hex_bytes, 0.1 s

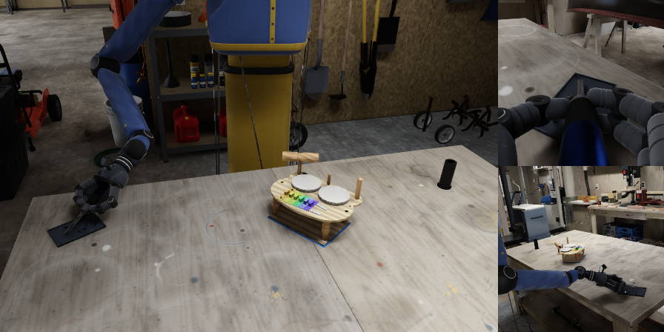R -509 745 1027, -43 36 -83, -89 0 46, 13, tips 0 -20 158, 15 15 159, -15 14 159. Base. Camera 793, 0 50 87, 100 0 0

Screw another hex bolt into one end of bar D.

800800800800800800FF7800800800800800800800800800800800800
